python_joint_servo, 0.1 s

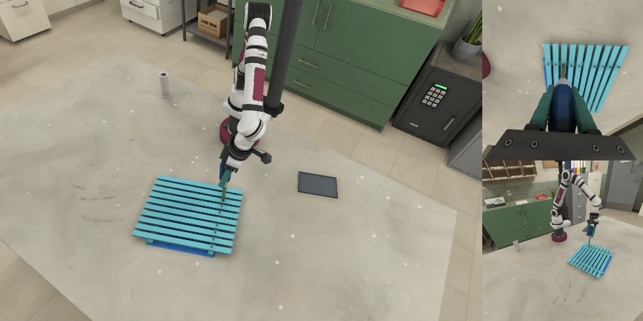R joints -33 21 114 -35 58 100, 318 133 148, 9 -24 -97, 94 34 0, 34. Camera 809 435 902, -59 -30 -75, -54 84 9
arm.servo_j([-0.571, 0.362, 1.995, -0.605, 1.019, 1.747])
arm.gripper.move(0.034)

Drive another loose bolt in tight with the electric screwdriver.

arm.servo_j([-0.570, 0.367, 1.999, -0.604, 1.007, 1.755])
arm.gripper.move(0.000)
